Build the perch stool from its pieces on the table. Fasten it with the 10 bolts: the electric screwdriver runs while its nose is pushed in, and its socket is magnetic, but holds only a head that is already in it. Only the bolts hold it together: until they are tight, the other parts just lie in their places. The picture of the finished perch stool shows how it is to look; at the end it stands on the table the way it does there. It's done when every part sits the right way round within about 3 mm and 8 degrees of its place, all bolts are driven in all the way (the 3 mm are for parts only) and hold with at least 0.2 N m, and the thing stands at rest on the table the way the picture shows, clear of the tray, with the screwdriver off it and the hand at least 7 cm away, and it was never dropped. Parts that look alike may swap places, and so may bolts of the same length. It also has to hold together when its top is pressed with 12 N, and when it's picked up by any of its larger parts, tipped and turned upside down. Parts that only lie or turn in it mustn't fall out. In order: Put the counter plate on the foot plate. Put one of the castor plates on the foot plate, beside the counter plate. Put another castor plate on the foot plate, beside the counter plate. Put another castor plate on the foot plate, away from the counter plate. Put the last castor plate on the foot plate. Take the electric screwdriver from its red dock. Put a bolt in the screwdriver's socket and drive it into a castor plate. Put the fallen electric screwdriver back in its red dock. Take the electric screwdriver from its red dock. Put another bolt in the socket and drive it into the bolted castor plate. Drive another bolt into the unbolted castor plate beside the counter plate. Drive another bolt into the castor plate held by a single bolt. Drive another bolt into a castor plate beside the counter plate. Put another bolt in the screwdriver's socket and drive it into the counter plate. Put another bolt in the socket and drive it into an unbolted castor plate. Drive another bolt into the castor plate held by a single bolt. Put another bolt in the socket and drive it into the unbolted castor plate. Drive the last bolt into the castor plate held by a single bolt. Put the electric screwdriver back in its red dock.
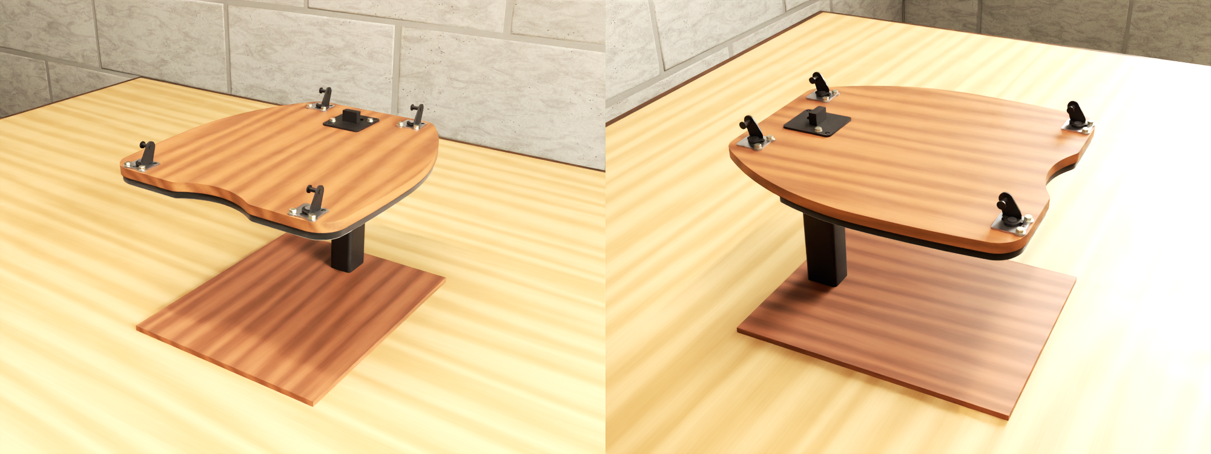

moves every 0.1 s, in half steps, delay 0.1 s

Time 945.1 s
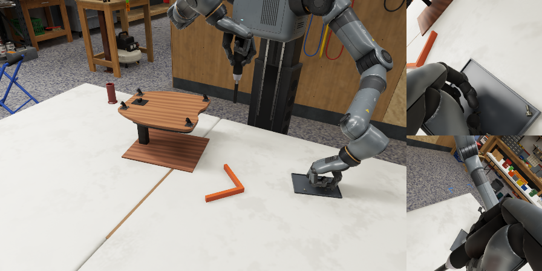C532 R525564464509600499599491491017t509530622i525565624m506561624r486543557e476546545 L596655425507599489592489463000t517465607i525442609m506456575r487460567e647574494

L502504502
L502504500
L500502500
Rt509533485 L498502500
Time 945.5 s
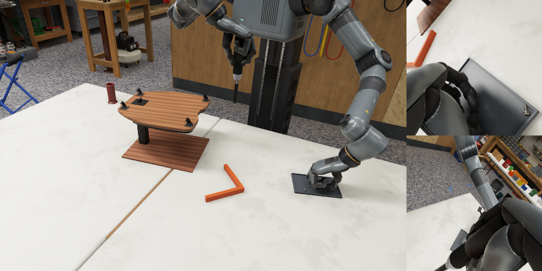C532 R525564464509600499599491491017t509530622i525565624m506561624r486543557e476546545 L596656425507599489592489463000t517465607i525442609m506456575r487460567e647574494

Rm500485492 L498504502
Rt509533486 L500500500
L502498500
hold
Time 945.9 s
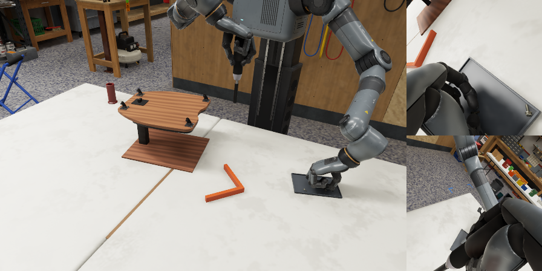C532 R525564464509600499599491491017t510530622i525566624m506561624r486543557e476546545 L596656425507599489592489463000t517465607i525442609m506456575r487460567e646574494

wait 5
Lt500498500i500501500
Lt500495500i499505500
hold
Lt500496500i499505500
Lt500497500i500504500
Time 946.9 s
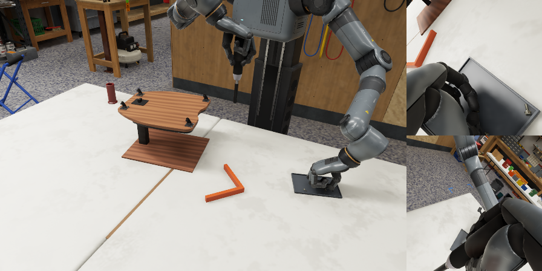C532 R525564464509600499599491491017t510530622i525566624m506561624r486543557e476546545 L596656425507599489592489463000t517461607i525446609m506456575r487460567e646574494

Lt500501500i500501500
Rt508533486i499482494 Lt501499499i500501499m500500498r500500498
Li500501498m500500497r500500497
Lt501497499i500503499
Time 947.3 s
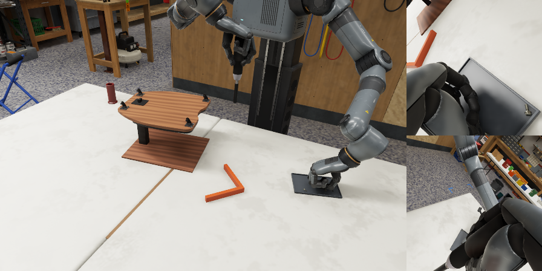C532 R525564464509600499599491491017t510530622i525566624m506561624r486543557e476546545 L596656425507599489592489463000t517461608i524447609m506456574r487460566e646574494

Lm500500497r500500497
Lt501495498i500505498m500500497
L500498502m500500497r500500497
L500496502t501494497m500500497r500500497
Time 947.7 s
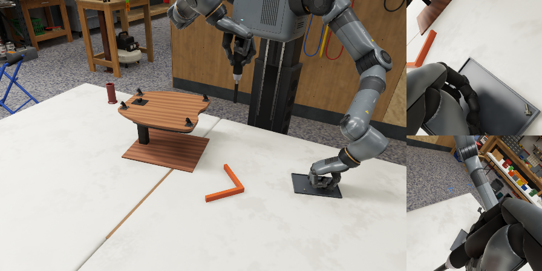C532 R525564464509600499599491491017t510530622i525566624m506561624r486543557e476546545 L596656425507599489592489463000t517461608i524447610m506456570r487460563e647574494

Rt507533486 L500492500m500500497
L500488500m500500497r500500497
L500486502i500505497m500500497r500499498
Rt508533486 L500484502m500500497r500499498
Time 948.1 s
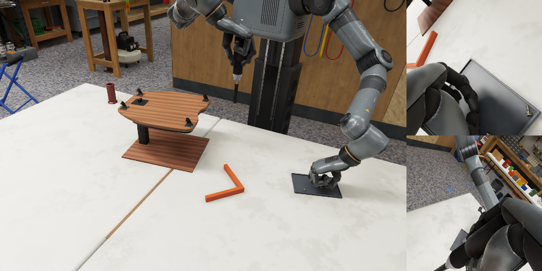C532 R525564464509600499599491491017t510530622i525565624m506561624r486543557e476546545 L596654425507599489592489463000t516461608i524447610m506456566r487460559e648573494

L500482502m500499498
L500486502r500499499
Lm500499499r500499499
hold
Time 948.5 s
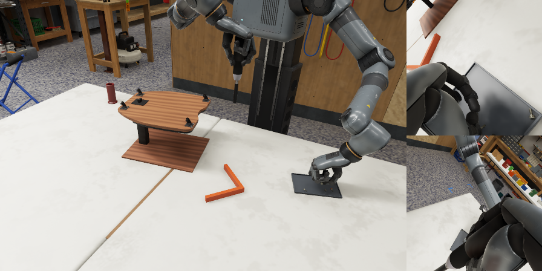C532 R525564464509600499599491491017t509530622i525565624m506561624r486543557e476546545 L596651425507599488592489463000t516461608i524447610m506455564r487458558e649572495

Lr500499499
hold
hold
hold
L500498500
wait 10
Lt502495497
hold
hold
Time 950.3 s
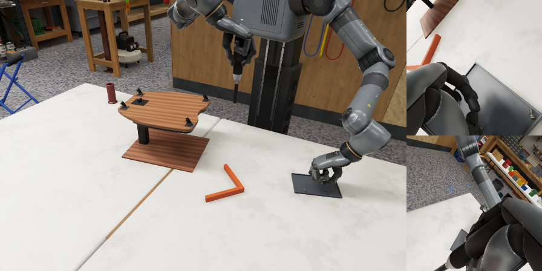C532 R525564464509600499599491491017t509530622i525565624m506561624r486543557e476546545 L596651425507599489592489463000t516461608i524447610m506455563r486457556e649572495

hold
hold
L496494503500502504500
L489486507499506510500
